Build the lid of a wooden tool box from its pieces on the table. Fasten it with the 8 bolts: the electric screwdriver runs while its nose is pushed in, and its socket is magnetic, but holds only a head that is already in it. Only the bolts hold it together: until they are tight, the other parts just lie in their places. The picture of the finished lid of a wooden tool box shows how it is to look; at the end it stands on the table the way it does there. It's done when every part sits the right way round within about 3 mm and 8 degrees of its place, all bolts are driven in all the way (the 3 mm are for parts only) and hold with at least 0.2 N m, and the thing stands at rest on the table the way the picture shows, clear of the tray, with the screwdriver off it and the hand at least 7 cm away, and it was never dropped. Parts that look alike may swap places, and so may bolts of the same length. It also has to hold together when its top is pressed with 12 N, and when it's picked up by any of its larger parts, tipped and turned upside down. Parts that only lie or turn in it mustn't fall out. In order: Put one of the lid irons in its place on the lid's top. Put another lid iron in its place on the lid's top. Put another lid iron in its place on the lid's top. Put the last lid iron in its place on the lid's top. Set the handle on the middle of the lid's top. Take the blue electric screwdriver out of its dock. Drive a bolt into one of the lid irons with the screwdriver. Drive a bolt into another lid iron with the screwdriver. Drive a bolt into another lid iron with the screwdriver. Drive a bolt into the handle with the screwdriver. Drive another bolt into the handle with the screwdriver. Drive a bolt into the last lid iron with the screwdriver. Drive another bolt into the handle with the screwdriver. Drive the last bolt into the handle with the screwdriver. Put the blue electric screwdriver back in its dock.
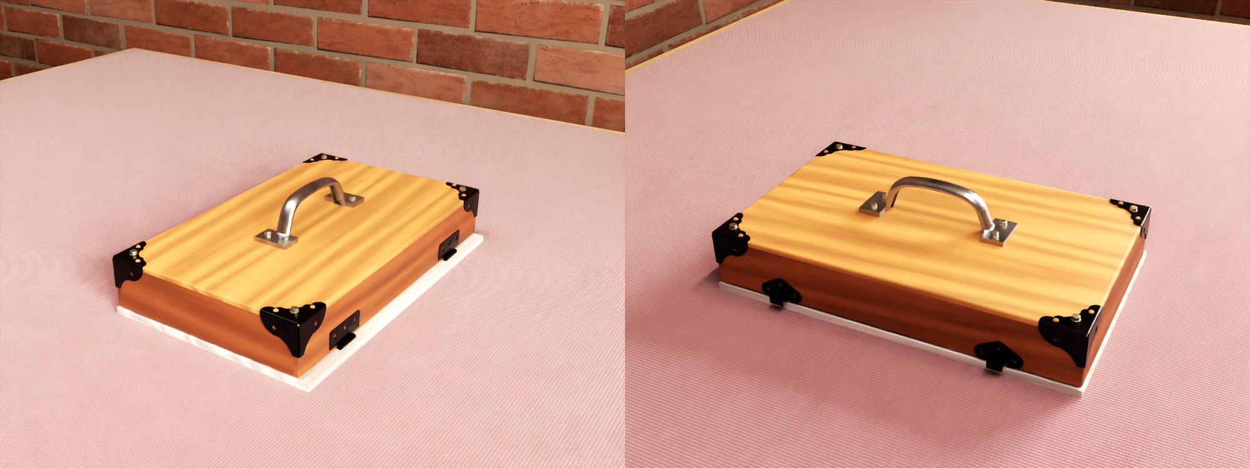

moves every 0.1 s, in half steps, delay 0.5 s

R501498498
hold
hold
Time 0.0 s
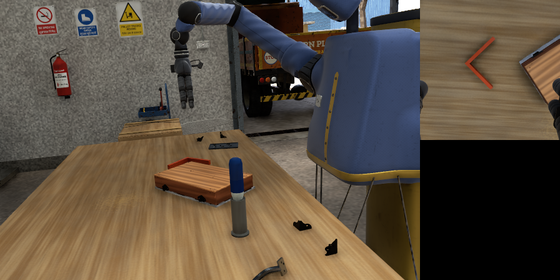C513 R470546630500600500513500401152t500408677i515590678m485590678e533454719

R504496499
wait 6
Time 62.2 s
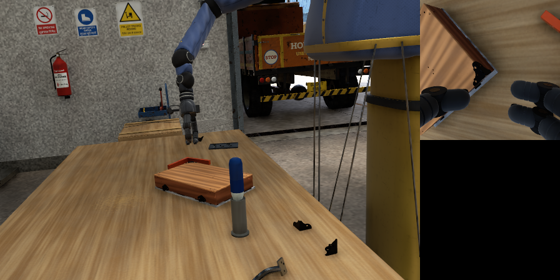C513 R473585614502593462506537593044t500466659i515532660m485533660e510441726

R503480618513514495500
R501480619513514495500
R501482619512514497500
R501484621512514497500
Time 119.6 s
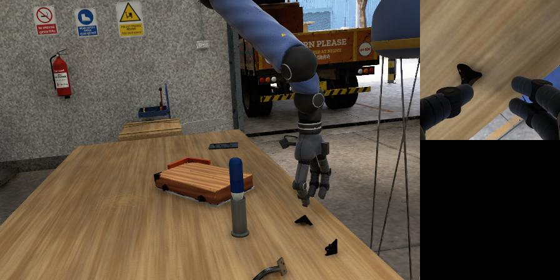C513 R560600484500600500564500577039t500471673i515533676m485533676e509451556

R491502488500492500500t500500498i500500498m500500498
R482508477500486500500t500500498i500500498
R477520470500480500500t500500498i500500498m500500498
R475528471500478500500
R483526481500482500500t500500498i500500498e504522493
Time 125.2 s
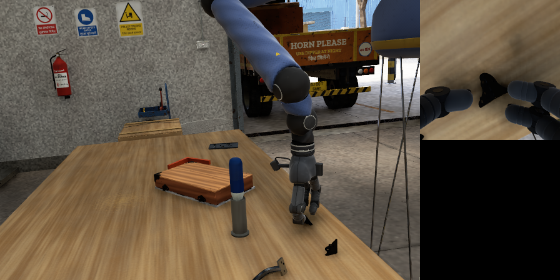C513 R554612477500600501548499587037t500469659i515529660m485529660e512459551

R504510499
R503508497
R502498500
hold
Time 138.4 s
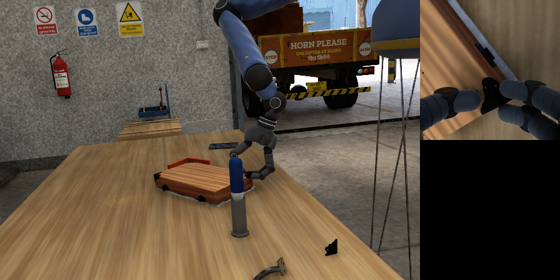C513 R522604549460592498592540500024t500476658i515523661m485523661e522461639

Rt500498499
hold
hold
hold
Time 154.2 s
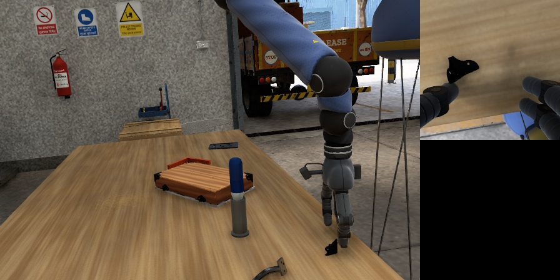C513 R567607450501600500513500599079t500449676i515550678m485550678e520456524

R486496503
R489496505
R487496505
R487498505
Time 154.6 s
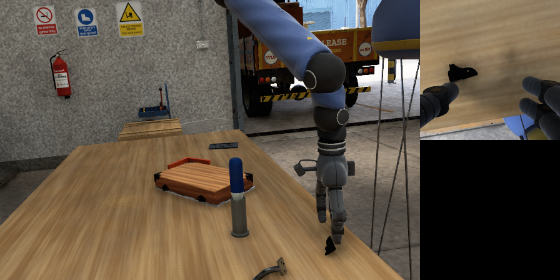C513 R564605451501600500513500599079t500449676i515550678m485550678e519454526

R484500504
R484500504
R486498503
R490492502t500502500i500498500m500498500
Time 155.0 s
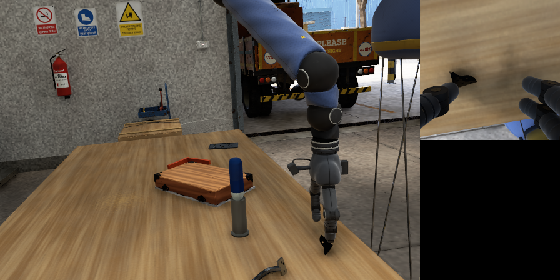C513 R560604452501600500513500599079t500449676i515550678m485550678e518453528

R496482501t500506500i500496500m500496500
R500476500t500511499i500491499m500491499
R502474500t500519497i500485498m500485498
R502482500t500523495i500481497m500481497
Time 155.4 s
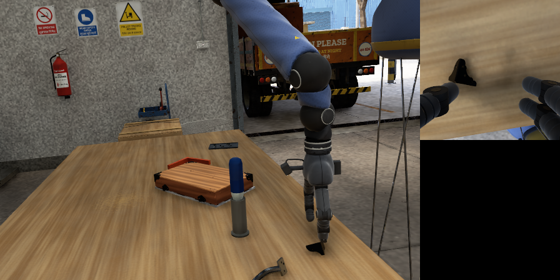C513 R556604453501600500513500599079t500449676i515550678m485550678e517453530

R502490500t500518495m500486497
Rt500510496i500492497m500492497
Rt500503498i500497498
Rt500500498i500499498m500499498
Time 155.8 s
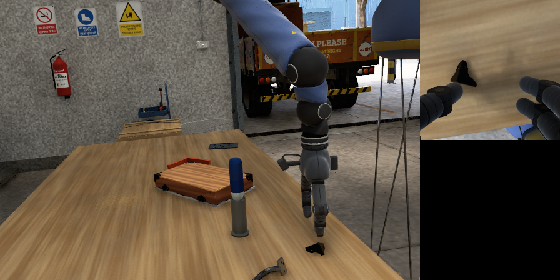C513 R555601453500600500513500599066t500456676i515545678m485544678e516450531

Rt500499498i500500498m500499498
R501496498500504500500i500500498
R501492496500514500500t500500498i500500498m500500498
R500488492502530501500t500500498m500500498
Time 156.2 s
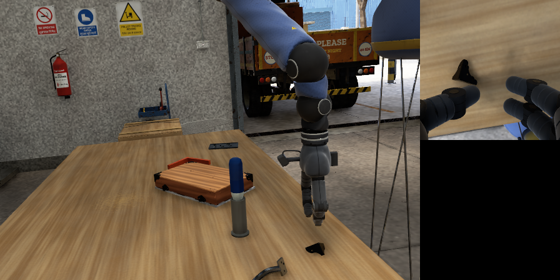C513 R555599453501600500513500599028t500477670i515528674m485528674e516449532

R499486488502548501500i500500499
R498486484500564500500t500500498i500500498m500500498
R498490482500578500500i500499498
R500494482500590500500
R500498482500592500500t500500499i500500499m500500499e506542509
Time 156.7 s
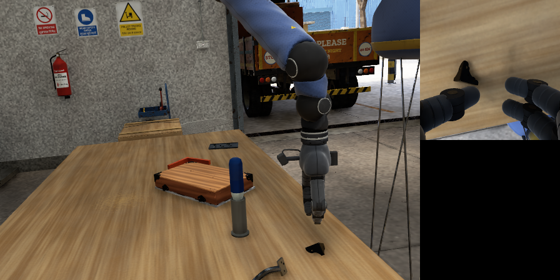C513 R555598453501600500521500598028t500476668i515527672m485527671e516449532

R498504484500592502500
R498506484500592502500t500500499m500500499
R501510485500592500500t500500498i500500498m500500498
R499510486500592500500t500500497i500499497m500499497e510546508
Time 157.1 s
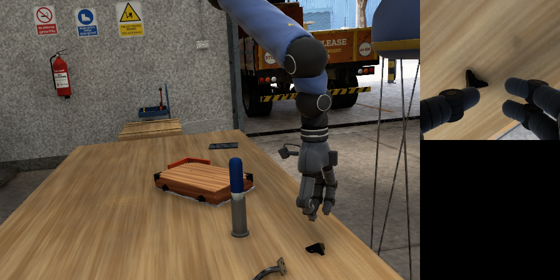C513 R554596449501600500566499575028t500476666i515527670m485526669e516454534

R499512488500590502500t500500497i500499496m500499496
R502512489500590502500t500489498i500507493m500506493
R502514491500590500500t500488497i500508494m500508495
R502518491500588500500e516546507
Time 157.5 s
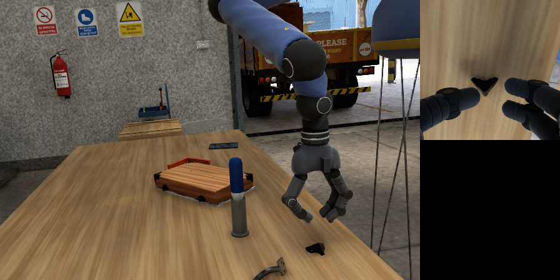C513 R553597446501600500599499515027t500477664i515527669m485526668e517464537

R503520493500582502500t500495499e511524495
R501518494500570502500t500499499e506502488
R501516496500552500500
R501512496500534500500
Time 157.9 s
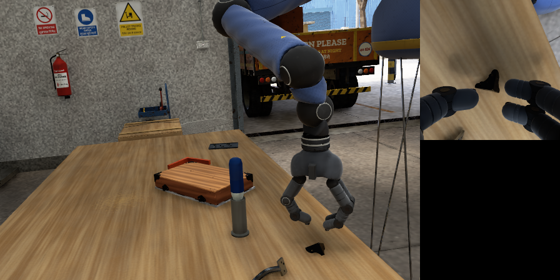C513 R553600444501600500586500450033t500472661i515528663m485527662e519474538

R502510500500518500500
R502502500500508502500
R502498500
hold
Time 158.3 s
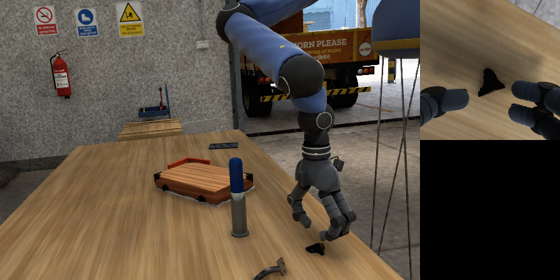C513 R552605443500600500545500411046t500465659i515533660m485533661e522479538

hold
hold
hold
hold
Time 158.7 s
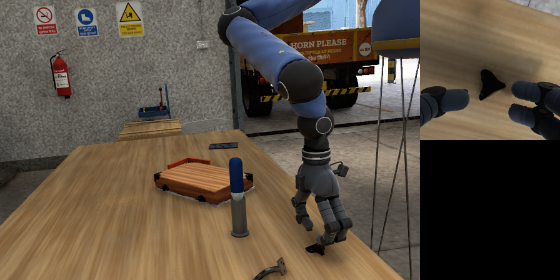C513 R552607443500600500534500406046t500465658i515533660m485533661e523482538

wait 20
Rt500499501i500499500m500499499
R502502500t500501500i500498499m500497499
R502506500498502500500t500504499i500495498m500495498
R502508500t500509497i500492497m500492497
R502508501500502500500t500509497i500492498m500492498
R502510501i500494499
R502510500500502500500t500497502i500503502m500504502
R502510500
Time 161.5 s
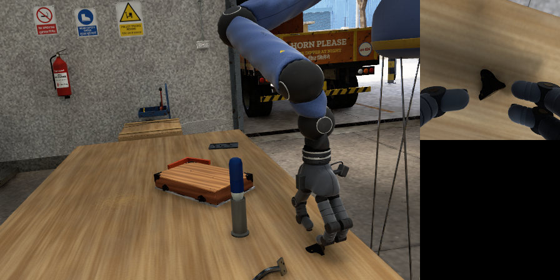C513 R552607443500600500534500406045t500465659i515533660m485532660e523482538

R502508500m500505502e500502498
R502508500i500502501
R501508498
R502510500
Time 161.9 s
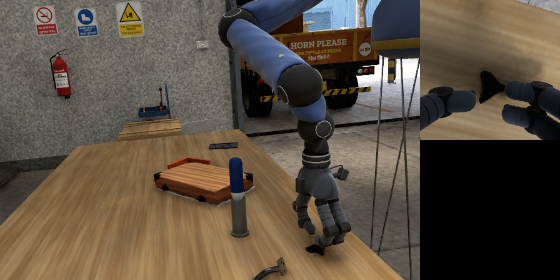C513 R552609443500600500532500405028t500474656i515525658m485524658e523484539

R502510500
R502510500
R502510500t500501500
R502508500
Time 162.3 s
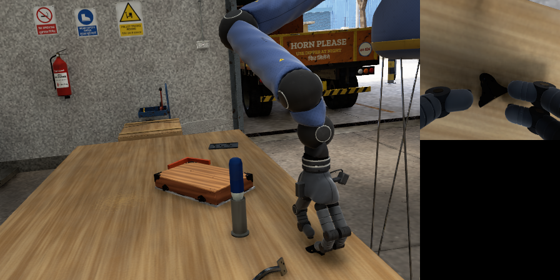C513 R552611443500600500532500405037t500469658i515529660m485529660e523485538

R502508500
R502510500
R504510499
R502498500
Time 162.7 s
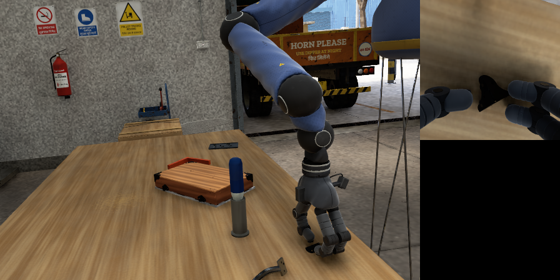C513 R552614443500600500532500405038t500469658i515529660m485529660e524486538

Ri500500501
R502498500
hold
hold
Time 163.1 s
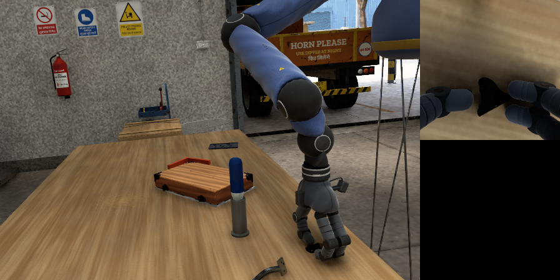C513 R552616443500600500532500405036t500470658i515529659m485529659e525487538

hold
Rt500504500i500496500m500496500
R504498499500500500500t500505500i500495500m500495500
Ri500495500
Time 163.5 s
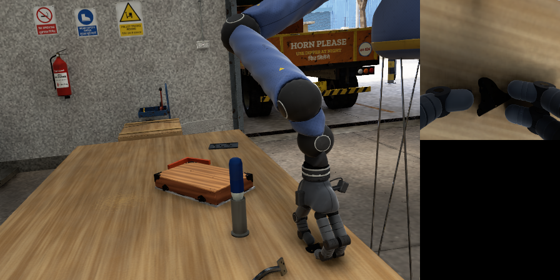C513 R552616443500600500532500405037t500470658i515529660m485529660e525487538

Rt500503500i500496500m500496500
Rt500499500i500499500m500499500
Rt500504498i500496498m500496498
Rt500509496i500492497m500492497
Rt500511495i500491496m500491496
Rt500506497i500494498m500494498
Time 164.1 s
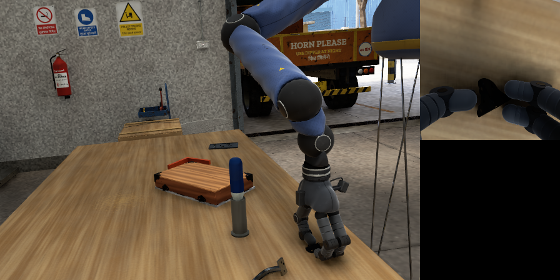C513 R552616443500600500532500405028t500474658i515525660m485525660e525488538

Rt500505498i500494498m500494498
hold
Rt500507498i500492498m500492498
Rt500508497i500491497m500491497
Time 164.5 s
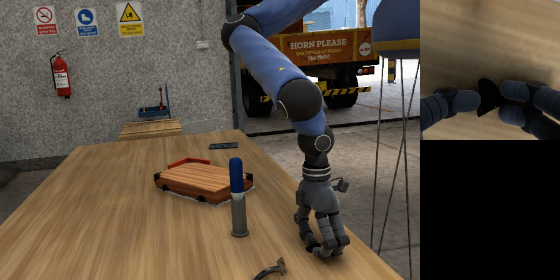C513 R552616443500600500532500405016t500480656i515519658m485519658e525488538

Rt500509497i500490496m500490496
Rt500510496i500489495m500489495
hold
Rt500510496
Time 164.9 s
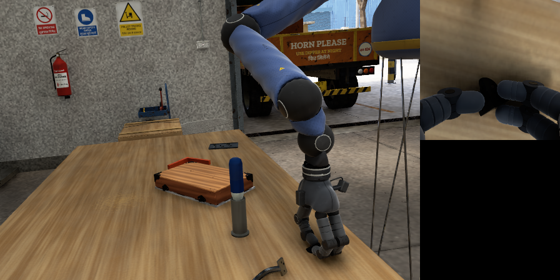C513 R552616443500600500532500405012t500482655i515517658m485517658e525487538

hold
hold
hold
hold
hold
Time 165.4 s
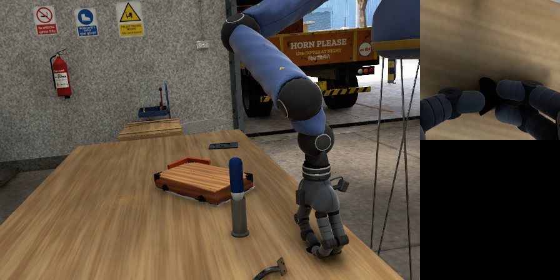C513 R552616443500600500532500405011t500483656i515516659m485517659e525487538

Rt500509497
Ri500489494
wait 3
R500498500
R500494500
R502488500t500510496i500488493m500488494
R502476500t500508498i500489494
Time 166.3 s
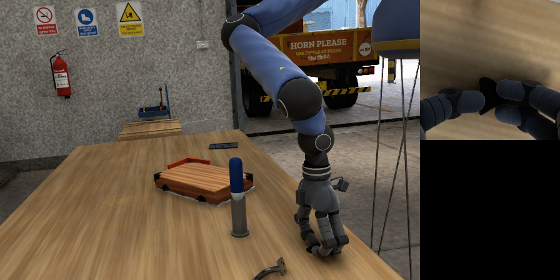C513 R552616443500600500532500405011t500483656i515516660m485517659e525487538

R500464500m500489494
R499446504502500500500i500488493
R496428509504502499500m500488493e476436493
R491410512506504501500i500487492e470408486
R484394518508506500500t500506499
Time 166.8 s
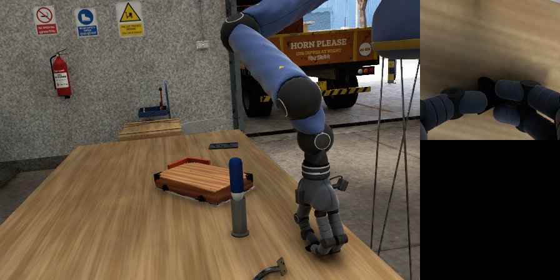C513 R552615443500600500532500405006t500486655i515515659m485515659e524487539

R480388529512508499500t500506500m500487492
R474388539512508499500m500488492e476426514
R466396547512508499500
R455398556512508499500i500487491
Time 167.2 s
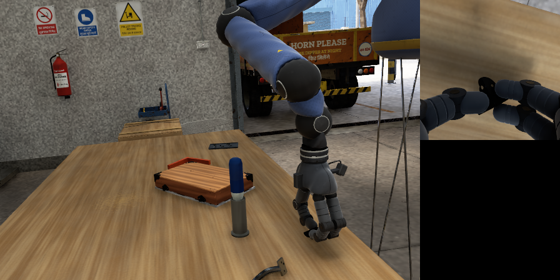C513 R551604444500600500531500405005t500487654i515514660m485514660e521479539

R451410563515508501500e478430536
R444418568515508501500m500487491e479416536
R441434575515508501500e483416541
R442448577513506501500t500507498i500486490m500488492e485414542
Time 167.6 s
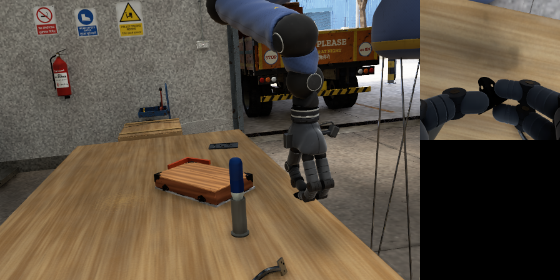C513 R547581450500600506526506404005t500487655i515514661m485514661e515462541

R441466581513506501500t500508498e491398533
R434478589513508501500e499376523
R429488592513508501500e505374513
R431510592513508501500e502428518
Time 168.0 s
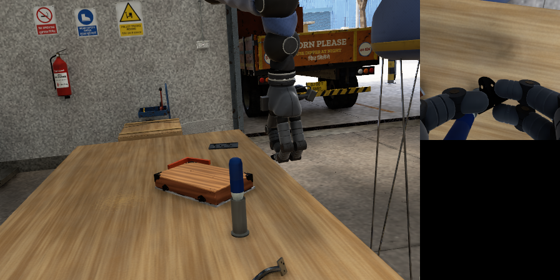C513 R536562464500599514520514403004t500487656i515514661m485513660e510445550

R434532587511508502500t500507499
R437554584511508502500e493528530
R442570577511506504500
R451580563511506504500m500488492
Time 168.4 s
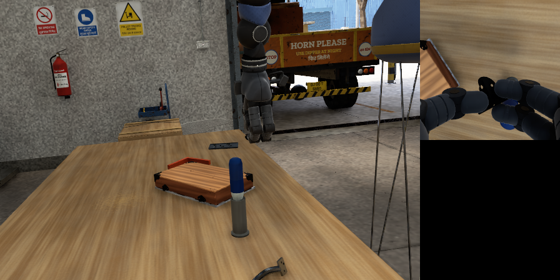C513 R522555482499597522515522404004t500487656i515514661m485513660e508423558

R462588550511506504500e497566488
R472590539509506504500
R482588529510506506500
R488580519507504504500i500485490e504580483
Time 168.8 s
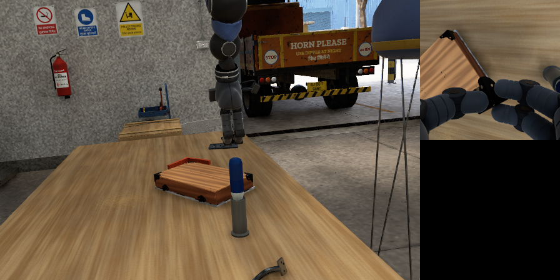C513 R507561502500595530509530405004t500487656i515514661m485513660e507416564

R493572512505502503500
R497556507
R499538502501500504500
R500524502
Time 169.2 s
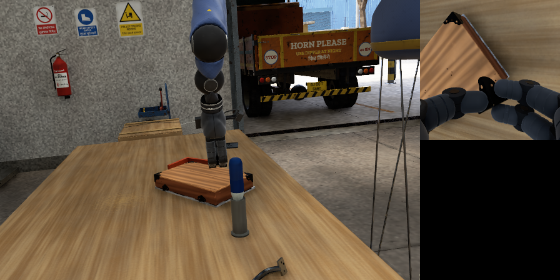C513 R497580514501593537504537407004t500486656i515514661m485513660e507429563

R502512500
Ri500485489
hold
hold
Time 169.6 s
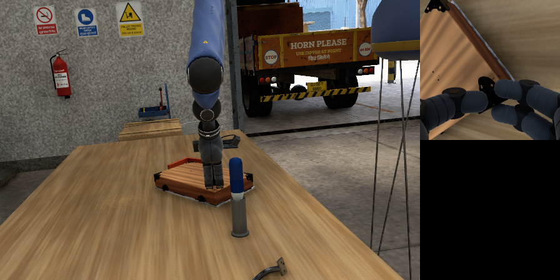C513 R495596518501591541502541409004t500486657i515514661m485513660e508443559

hold
hold
Rt500507499
hold
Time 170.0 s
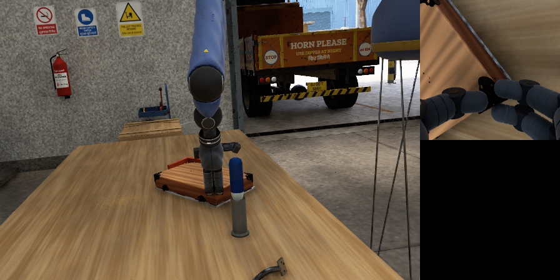C513 R494600518500591542501542409005t500486657i515514661m485513660e508446559

hold
hold
hold
hold
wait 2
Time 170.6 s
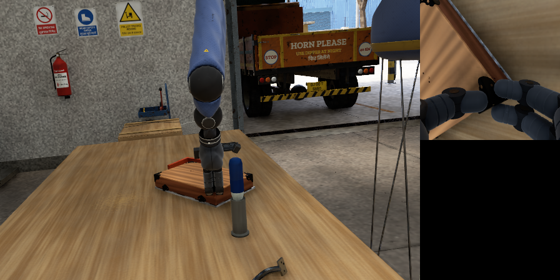C513 R494600518500591541501541409005t500486657i515514661m485513660e508446559

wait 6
R504498499
R504500499i500484488
R504504501
R504506501498502500500
R504506501
R502504500
R502504500
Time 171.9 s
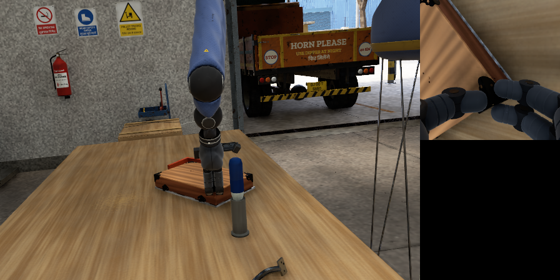C513 R494600518500591541501541409005t500486657i515514661m485512660e508446559

R502502500
R502502500
R504496499
hold
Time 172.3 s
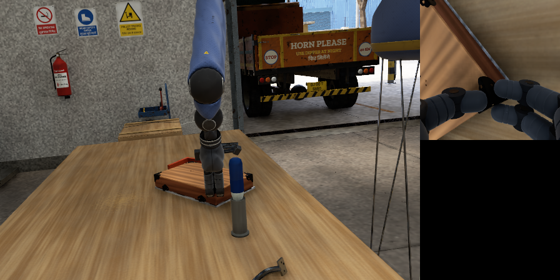C513 R495602519500591541500541409005t500486657i515514660m485512660e508447560

hold
hold
R502496500
Rt500507499
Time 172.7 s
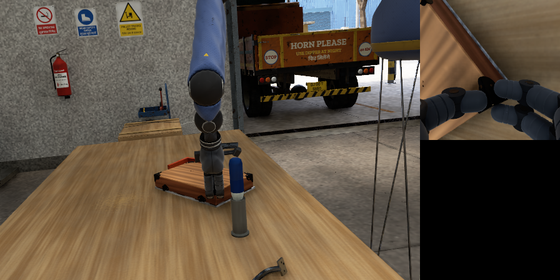C513 R495603519500591541500541409005t500486657i515514660m485512660e508448559

R502496501t500504500i500491494m500493496
Rt500501500i500499500m500499500
R503496503t500499499i500502500m500502500
R503498505t500497499i500503500m500503499
R503498505t500499500i500501500m500500499
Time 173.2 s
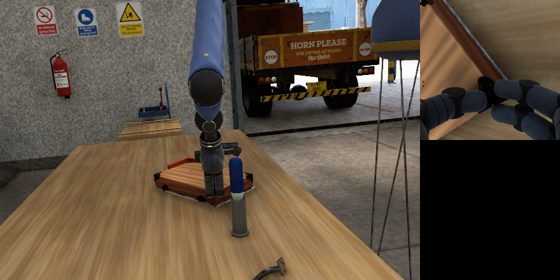C513 R495603518500591541500541409005t500486657i515514660m485512660e508448559

R504498507t500498500i500501500m500501500
R504500507t500493500i500508500m500508500
R504502509t500488501i500513500m500513501
R504502509t500493501i500509500m500509501
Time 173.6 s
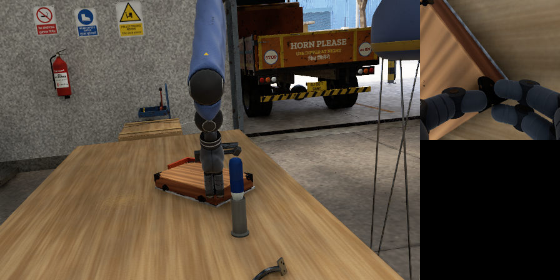C513 R495603519500591541500541409006t500486658i515514661m485513660e508448560

R502502508t500490502i500509500m500511500
R501500506t500495501i500503500m500504500
R503500503t500492501i500506500m500506500
R503500503t500495500m500503500
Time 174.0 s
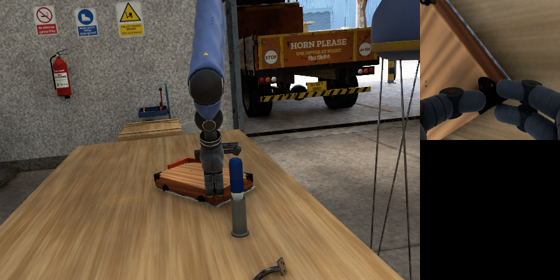C513 R495603520500591541500541409012t500482657i515517660m485517660e508448561

hold
hold
hold
hold
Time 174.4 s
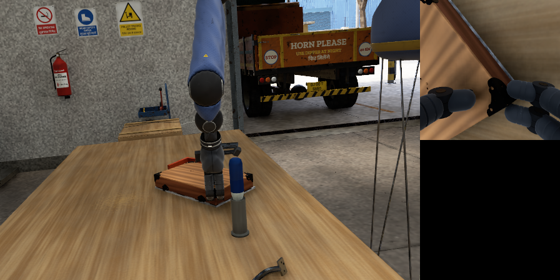C513 R495604522500591541500541409036t500471659i515529660m485530660e508448562

hold
R501496496
R503496493
R503492493
R503486495
